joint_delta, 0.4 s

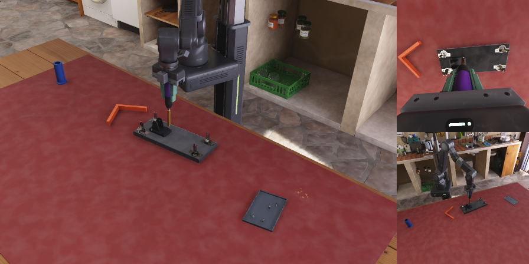R joints -59 37 86 -3 58 35, 376 389 174, 3 -3 -100, -44 90 -4, 30. Torso joints 438. Base. Camera 938 1596 971, -40 -70 -59, -87 50 0

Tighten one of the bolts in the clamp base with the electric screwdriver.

R457536474436537575470
